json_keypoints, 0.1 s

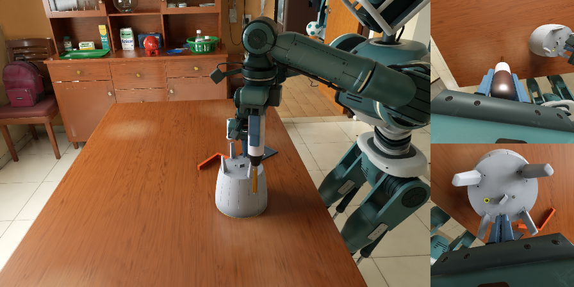R 473 92 175, -5 -15 -99, 96 -28 0, 2. L 492 394 397, -1 0 -100, -38 -93 0, 36. Base. Camera 595 1004 716, -2 -88 -48, -100 3 -3
{"right": {"points": [479.1, 110.0, 293.2, 462.9, 94.9, 174.7, 483.8, 88.8, 174.6]}, "left": {"points": [492.8, 393.7, 517.2, 481.4, 367.9, 397.3, 502.5, 419.7, 397.2]}, "base": [0.0, 0.0, 0.000]}

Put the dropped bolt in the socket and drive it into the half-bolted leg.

{"right": {"points": [479.0, 108.9, 323.2, 463.5, 93.7, 204.7, 482.8, 88.0, 204.6]}, "left": {"points": [492.4, 393.3, 518.6, 487.8, 384.0, 398.6, 495.5, 403.0, 398.6]}}
